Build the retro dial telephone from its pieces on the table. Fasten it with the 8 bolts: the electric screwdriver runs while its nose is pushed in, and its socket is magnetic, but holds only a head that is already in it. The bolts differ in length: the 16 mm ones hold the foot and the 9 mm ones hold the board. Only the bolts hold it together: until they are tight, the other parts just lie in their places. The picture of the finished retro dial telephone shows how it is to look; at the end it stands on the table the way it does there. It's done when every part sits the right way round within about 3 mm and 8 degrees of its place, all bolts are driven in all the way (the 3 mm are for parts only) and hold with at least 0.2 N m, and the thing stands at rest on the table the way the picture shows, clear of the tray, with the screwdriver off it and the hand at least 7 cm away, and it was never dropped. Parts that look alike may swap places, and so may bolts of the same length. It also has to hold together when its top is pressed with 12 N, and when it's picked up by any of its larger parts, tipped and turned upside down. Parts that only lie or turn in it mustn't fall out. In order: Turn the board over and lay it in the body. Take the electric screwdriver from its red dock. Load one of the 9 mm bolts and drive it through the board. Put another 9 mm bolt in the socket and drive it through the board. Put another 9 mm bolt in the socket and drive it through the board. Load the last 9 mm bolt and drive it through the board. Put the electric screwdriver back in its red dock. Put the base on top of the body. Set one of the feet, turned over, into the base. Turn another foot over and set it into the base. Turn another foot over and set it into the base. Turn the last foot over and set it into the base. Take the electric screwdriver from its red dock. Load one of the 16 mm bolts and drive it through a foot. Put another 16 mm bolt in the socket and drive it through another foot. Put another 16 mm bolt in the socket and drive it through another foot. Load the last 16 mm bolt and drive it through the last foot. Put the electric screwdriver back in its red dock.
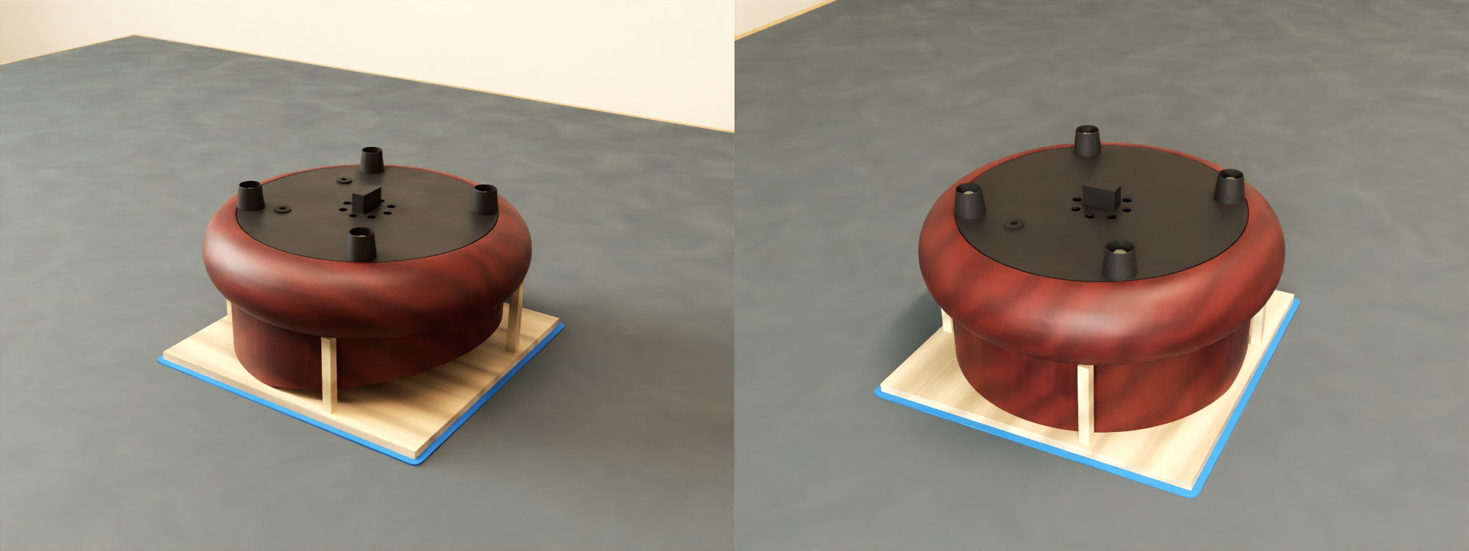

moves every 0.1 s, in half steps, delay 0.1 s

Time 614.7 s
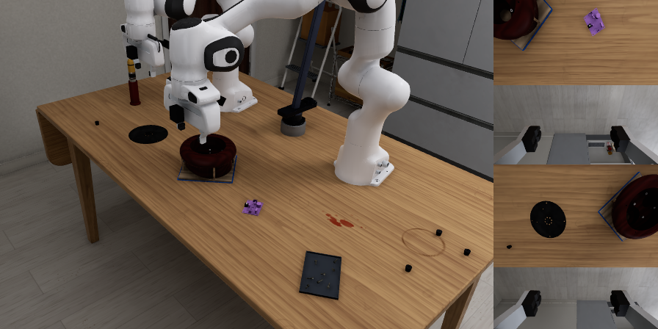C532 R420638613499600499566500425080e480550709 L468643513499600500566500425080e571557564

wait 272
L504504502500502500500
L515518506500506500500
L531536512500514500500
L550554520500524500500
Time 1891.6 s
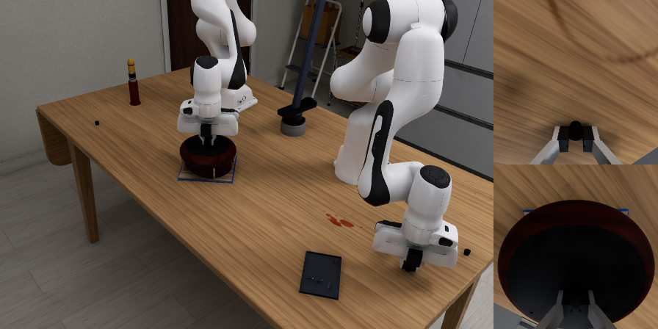C532 R473691586499600499600501493007e472562672 L612713465500600500595500468015e600569527

R500510503
R501510502
hold
R502512503
R502512506
R499512506
R498512504
R497512502
R498512501
R500512500
R501512502
hold
R500512503
hold
hold
hold
hold
hold
hold
R500508503
R500502500
R500500500
R500500500500500500519
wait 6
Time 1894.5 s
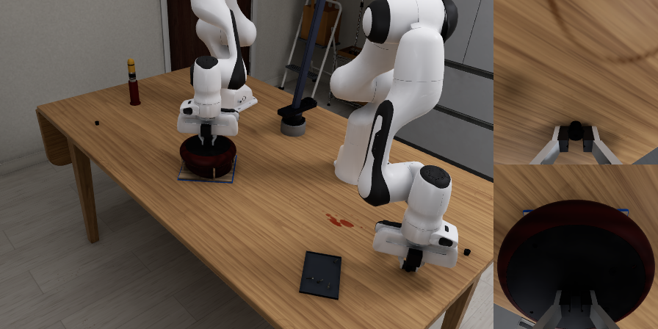C532 R473692586499600500600501493019e472563672 L612713465500600500595500468015e600569527

R500498500
hold
hold
hold
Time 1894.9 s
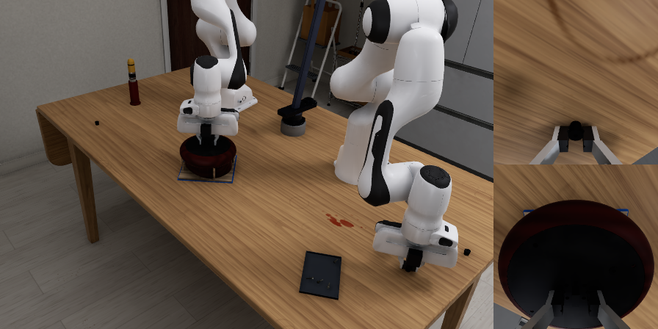C532 R473691586499600500600501493026e472562672 L612713465500600500595500468015e600569527

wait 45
R500492500 L498492501
R500476500 L496476501
R499462498497504500500 L481462502
R496458498494512495500 L458458507
R492462496489528486503 L434458515505496504500
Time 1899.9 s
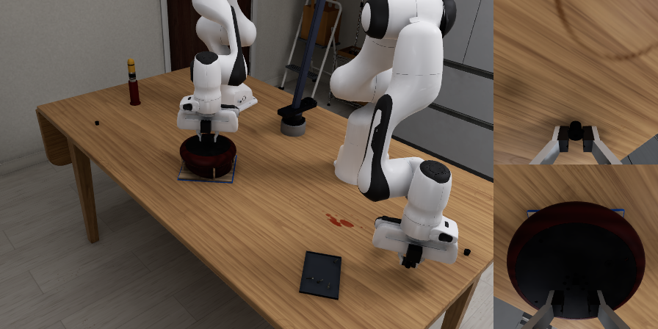C532 R473687586499600499600501492026e473561675 L611708465500600499595500468015e600566531

R488464494481548474500 L417458519514488512500
R487468492476560465497 L410458527522482516500
R484470492476566458500 L406456531526482518500
R483474490481566454500 L408458534526482518500
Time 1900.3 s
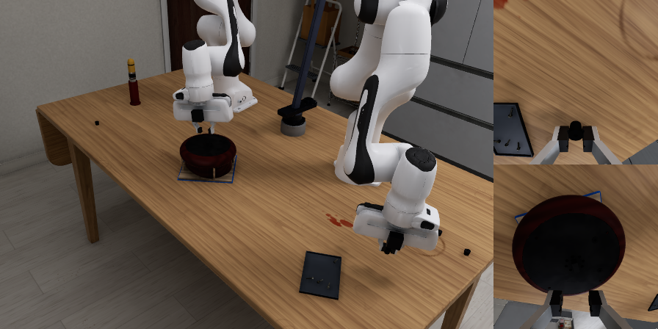C532 R471679585514598484591481463029e473557682 L595700470493600507597508476015e596560540

R481474492484564452500 L409462535526482518500
R481476492488560447500 L409466538528482517500
R478474491491558442500 L407466542529482516500
R477474490495554436500 L406466545529482516500
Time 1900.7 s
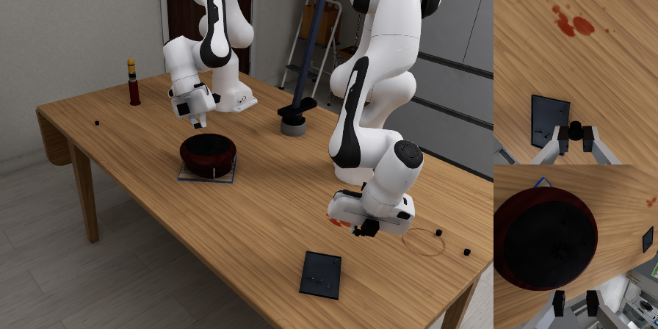C532 R467674583533586461553448433024e472556686 L576692477480595523597523492015e594557546

R477474490498552434500 L406468545529482516500
R476474488500548430500 L406468545532482516500
R475474486502542426500 L408468547531482514500
R473476488504538425500 L409470548531484514500
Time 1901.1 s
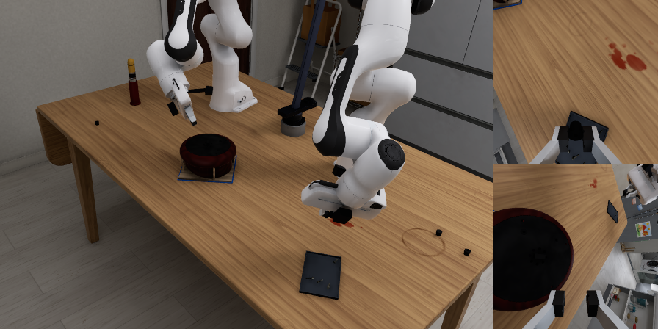C532 R462669581550564442496435425024e468556687 L556685487467586539594532511015e592556549

R476476488507532422500 L409472548532484513500
R476476485507526420500 L410474550534486512500
R477476482508520417500 L411474551534486512500
R478478481509514418500 L409474555534486512500
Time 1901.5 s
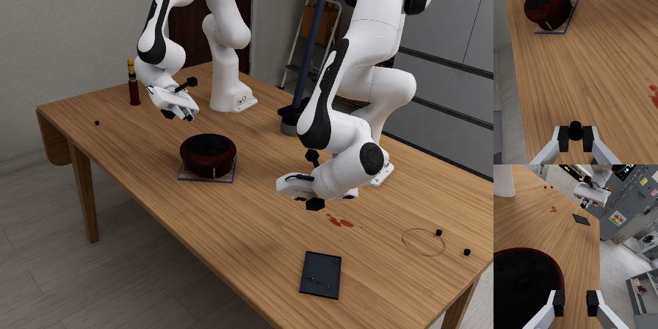C532 R457664579561535429445454430024e460558686 L538679497455573552589535529015e590556550

R480478477509510421500 L411474554536486511500
R488480474508504437500 L412474556534488509500
R499484468505500464500 L414476555534488509500
R509488468501500484500 L413476557534490509500
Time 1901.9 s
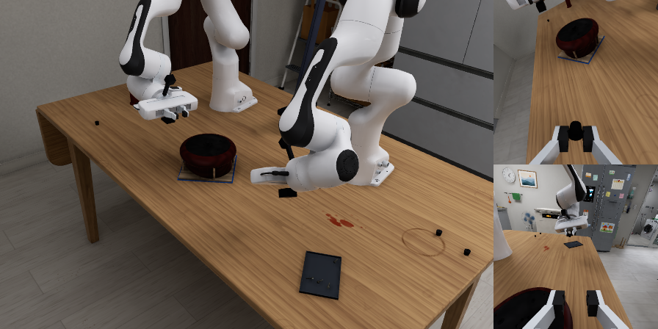C532 R454659574565505425425495434024e449564683 L519674509446556563584531545015e586557549

R515496474499500496500 L416476558537490510500
R517500480 L417476559536492508500
R518500481 L418474561536492508500
R516500485 L418474564536494508500
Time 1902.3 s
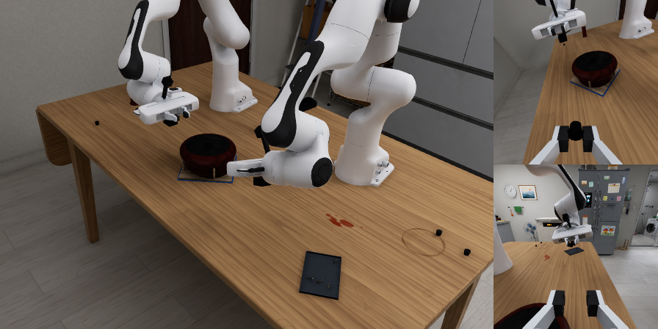C532 R456658568566501425425500434024e447567680 L502669522439536570579522558015e582559547

R510500493 L419474565538494507500
R502500499 L420476567538496507500
L423476567535496506500
L424478569529496506500
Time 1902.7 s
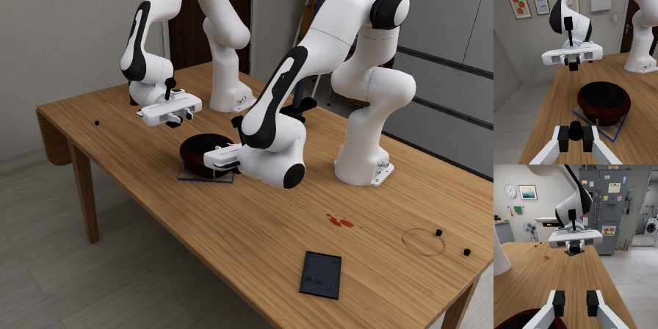C532 R458658566566501425425500434024e448567679 L485663536435514575576508564015e576562544

L428478574521498504500
L435482574e480504507
L445484566504498502500
L457488552
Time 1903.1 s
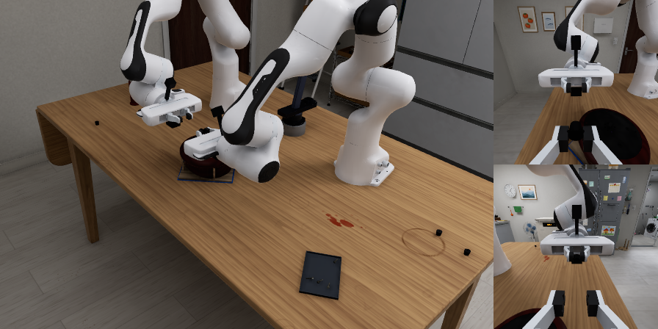C532 R458658566566501425425500434024e448567679 L470659551435501576576500565015e571564545

R500500500 L469492538
L478498524
L481500522
L485500516
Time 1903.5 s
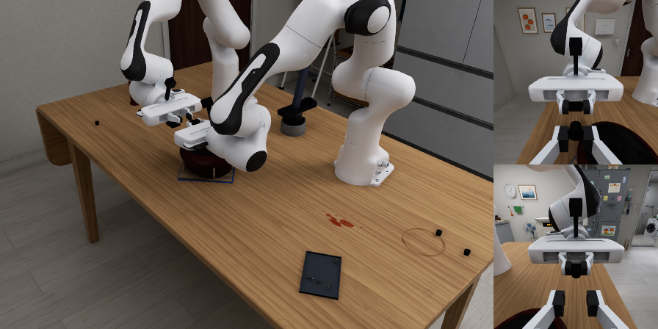C532 R458658566566501425425500434024e448567679 L463657560434500575575500566015e568564547

L490500507
hold
hold
hold
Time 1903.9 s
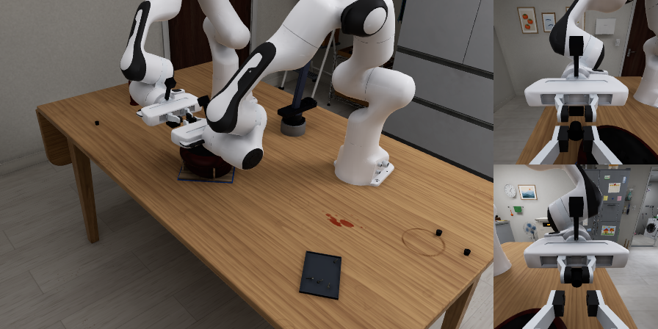C532 R458658566566501425425500434024e448567679 L461657562434500575575500566015e567565547

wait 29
R502500499
R504498495
R506498491
R507498490
R507500492
R507500492
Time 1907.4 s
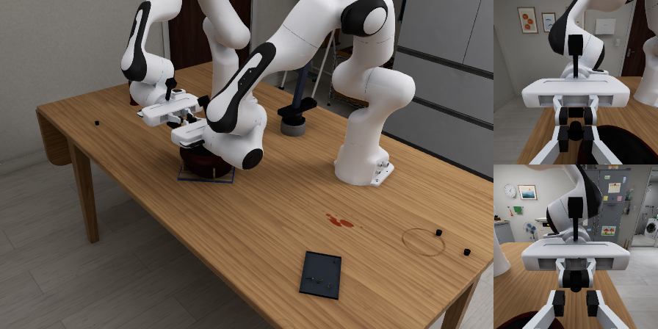C532 R459657564566501425425500434024e448567678 L461657562434500575575500566015e567565547

R507500492
R508498491
R507498492
hold
